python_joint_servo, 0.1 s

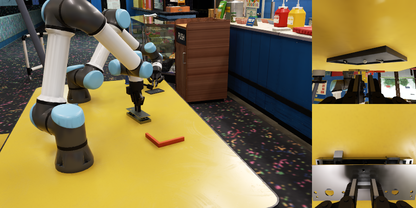R joints 37 17 117 133 90 19, 381 -4 63, 0 1 -100, 32 -95 -1, 19. L joints -36 38 91 74 59 19, 574 482 49, -27 -83 -49, 95 -31 0, 11. Camera 168 -1567 618, 19 93 -32, 98 -21 -3
right.servo_j([0.653, 0.289, 2.034, 2.325, 1.567, 0.327])
right.gripper.move(0.019)
left.servo_j([-0.636, 0.665, 1.593, 1.287, 1.038, 0.337])
left.gripper.move(0.011)

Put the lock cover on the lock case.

right.servo_j([0.657, 0.295, 2.031, 2.323, 1.574, 0.330])
right.gripper.move(0.000)
